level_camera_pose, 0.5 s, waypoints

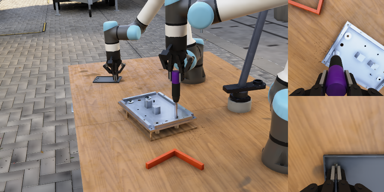R -178 604 1777, 3 100 0, -99 3 13, 2. L 104 405 1182, 1 100 2, -86 -1 52, 31. Camera 1393, -1 38 93, 100 4 0
R455651694503600500401503513002 L526601546501600502414499552031

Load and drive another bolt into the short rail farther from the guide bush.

R459646690508600496401509508000 L526602546501600502414499552000
